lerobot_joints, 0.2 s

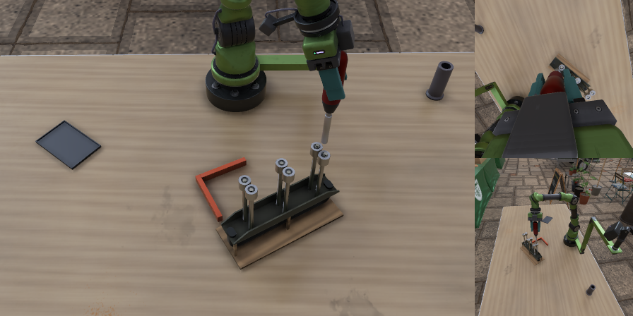R joints -17 10 0 73 -129 -105 152, 384 188 375, 6 34 -94, 98 -19 0, 38. Camera 1025 34 956, -63 -2 -78, -1 100 -2
{"j1.pos": -17.3, "j2.pos": 10.5, "j3.pos": -0.3, "j4.pos": 72.8, "j5.pos": -128.8, "j6.pos": -105.5, "j7.pos": 152.1, "grip.pos": 41}

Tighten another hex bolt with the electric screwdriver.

{"j1.pos": -16.8, "j2.pos": 9.8, "j3.pos": -0.7, "j4.pos": 73.8, "j5.pos": -128.6, "j6.pos": -105.3, "j7.pos": 151.1, "grip.pos": 31}
